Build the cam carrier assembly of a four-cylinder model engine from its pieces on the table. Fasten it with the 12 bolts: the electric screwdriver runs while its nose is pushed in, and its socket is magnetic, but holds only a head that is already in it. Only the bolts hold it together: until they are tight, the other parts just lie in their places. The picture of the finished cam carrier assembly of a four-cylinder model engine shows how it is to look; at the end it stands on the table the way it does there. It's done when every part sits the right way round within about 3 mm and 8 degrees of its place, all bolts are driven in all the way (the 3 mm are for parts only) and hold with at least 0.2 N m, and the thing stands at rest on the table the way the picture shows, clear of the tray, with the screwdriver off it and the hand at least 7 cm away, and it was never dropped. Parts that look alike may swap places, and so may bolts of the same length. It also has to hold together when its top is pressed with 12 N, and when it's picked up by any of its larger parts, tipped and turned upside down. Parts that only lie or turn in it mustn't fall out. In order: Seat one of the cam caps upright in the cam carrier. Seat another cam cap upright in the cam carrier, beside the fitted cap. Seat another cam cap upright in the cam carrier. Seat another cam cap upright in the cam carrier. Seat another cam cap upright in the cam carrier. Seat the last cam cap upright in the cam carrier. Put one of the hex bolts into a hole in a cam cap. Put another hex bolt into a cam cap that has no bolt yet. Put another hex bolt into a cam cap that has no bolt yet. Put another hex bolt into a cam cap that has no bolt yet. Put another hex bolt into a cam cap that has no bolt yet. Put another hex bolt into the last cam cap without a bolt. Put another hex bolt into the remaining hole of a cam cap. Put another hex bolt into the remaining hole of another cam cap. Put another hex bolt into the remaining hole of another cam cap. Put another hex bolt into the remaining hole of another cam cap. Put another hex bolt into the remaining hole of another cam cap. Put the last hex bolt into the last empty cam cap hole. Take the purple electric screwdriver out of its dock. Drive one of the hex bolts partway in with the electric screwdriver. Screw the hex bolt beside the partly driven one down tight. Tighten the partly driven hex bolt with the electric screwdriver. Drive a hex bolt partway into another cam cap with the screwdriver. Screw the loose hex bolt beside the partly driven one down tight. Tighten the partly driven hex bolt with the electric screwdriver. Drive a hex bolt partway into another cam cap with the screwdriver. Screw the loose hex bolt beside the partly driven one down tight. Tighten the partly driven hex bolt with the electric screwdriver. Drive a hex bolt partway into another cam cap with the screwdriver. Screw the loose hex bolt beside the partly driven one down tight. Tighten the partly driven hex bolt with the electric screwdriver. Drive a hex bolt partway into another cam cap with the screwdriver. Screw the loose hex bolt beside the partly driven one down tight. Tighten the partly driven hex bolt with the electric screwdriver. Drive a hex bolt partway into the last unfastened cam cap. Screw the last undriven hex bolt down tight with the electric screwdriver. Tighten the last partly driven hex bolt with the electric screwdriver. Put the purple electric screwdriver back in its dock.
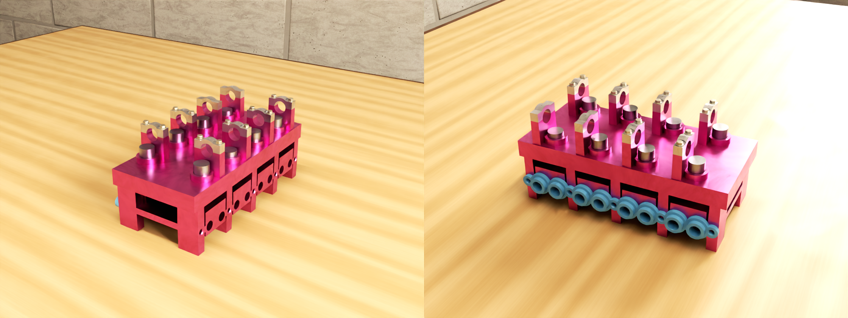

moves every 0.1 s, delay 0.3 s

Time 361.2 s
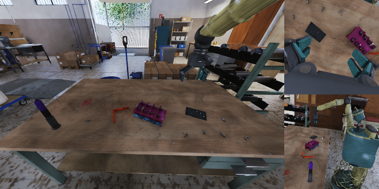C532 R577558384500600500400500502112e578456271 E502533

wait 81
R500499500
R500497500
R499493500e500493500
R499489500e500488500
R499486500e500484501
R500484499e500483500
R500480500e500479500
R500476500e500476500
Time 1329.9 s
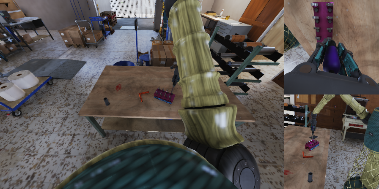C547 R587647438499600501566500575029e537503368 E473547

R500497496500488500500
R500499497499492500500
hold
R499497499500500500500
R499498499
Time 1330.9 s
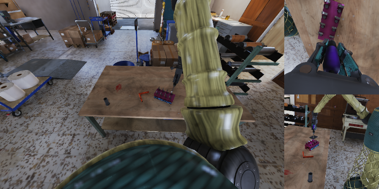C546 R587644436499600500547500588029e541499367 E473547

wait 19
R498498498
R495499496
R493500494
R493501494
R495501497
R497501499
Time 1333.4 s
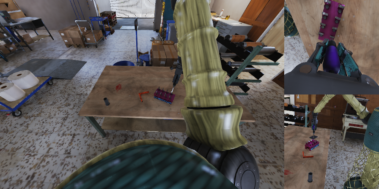C546 R585645434499600500547500588029e540498366 E473547

hold
hold
R500499499
R500500499
hold
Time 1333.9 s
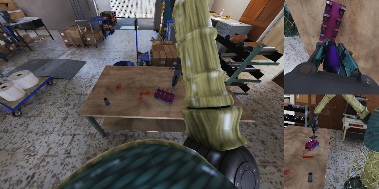C546 R584646434499600500547500588029e540498366 E473547

hold
R499499500
hold
R500499499
hold
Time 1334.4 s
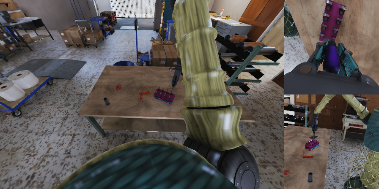C546 R584646434499600500547500588029e540499366 E473547

hold
hold
hold
hold
hold
hold
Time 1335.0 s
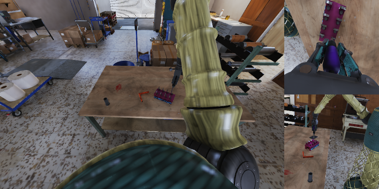C546 R584646434499600500547500588029e540499367 E473547

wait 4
R501496500
R502493501
R504492504
R505494505
R504496503
R502498501
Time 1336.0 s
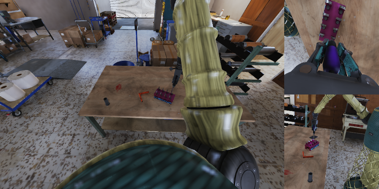C546 R585645435499600500547500588029e541498366 E473547

hold
hold
hold
hold
hold
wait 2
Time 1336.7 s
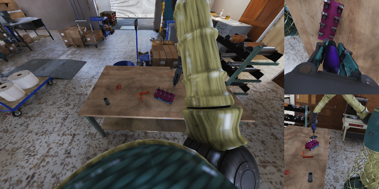C546 R586644436499600500547500588029e541499367 E473547

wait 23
R497498497
R493499495
R492500495
R493502496
R496502498
R499501499
hold
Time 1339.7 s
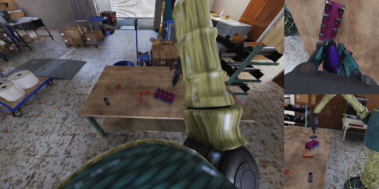C546 R584645434499600500547500588029e540498366 E473547

R500499499
R499499499
hold
hold
R500500499
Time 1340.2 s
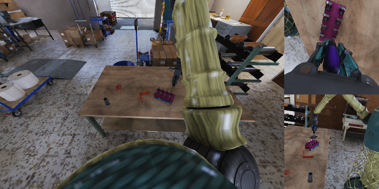C546 R584646434499600500547500588029e540499366 E473547

hold
R499500499
hold
hold
hold
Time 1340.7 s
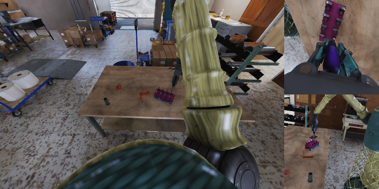C546 R584646434499600501547500588029e540499367 E473547

hold
hold
hold
hold
hold
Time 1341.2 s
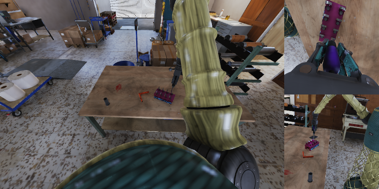C546 R584646434499600501547500588029e540499367 E473547

hold
hold
hold
R500499500499501500500
R500500499499504500500
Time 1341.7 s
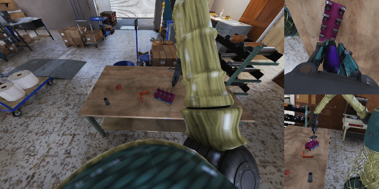C546 R584646434499600501547500588029e540499367 E473547

R500500499500507500500
R500500498500508500500
R500500498500507500500
R500500499500507500500
R500501499499507500500
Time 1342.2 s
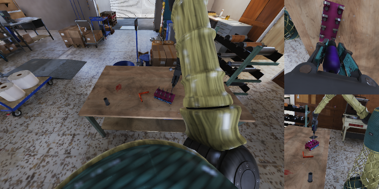C546 R584646434499600501555500584029e539499367 E473547

R500501499499508500500
R499501499500508500500
R499501499500507500500
R500501499499505500500
R500501499499503501500
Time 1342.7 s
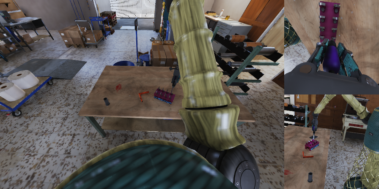C546 R584647434499600501566500575029e536500367 E473547

hold
hold
hold
hold
hold
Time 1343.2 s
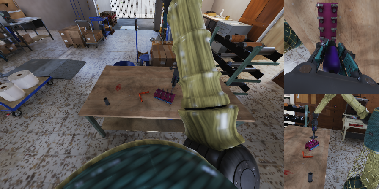C546 R584647434499600501569500572029e535501367 E473547

hold
hold
R499500499
R500497500500499500500
R501495501500495500500
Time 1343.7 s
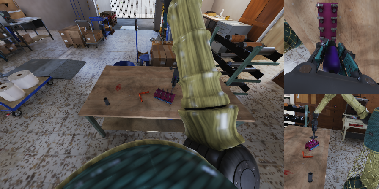C546 R584647434499600501569500572029e535501367 E473547

R504493503500487500500
R506492504500482500500
R505494504500483500500
R503497503500488500500
R501498501500494500500
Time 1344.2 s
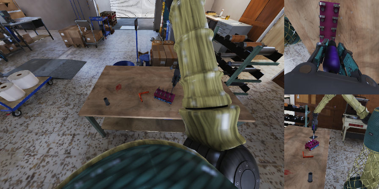C546 R586645435499600500557500582029e539499367 E473547

hold
hold
hold
hold
hold
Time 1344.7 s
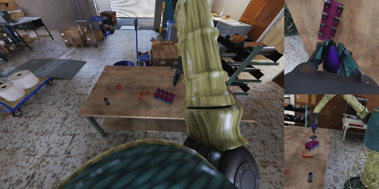C546 R587644436499600500547501588029e542499367 E473547

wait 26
R498499498
R494499496
R493500495
R494501496
R496502497
hold
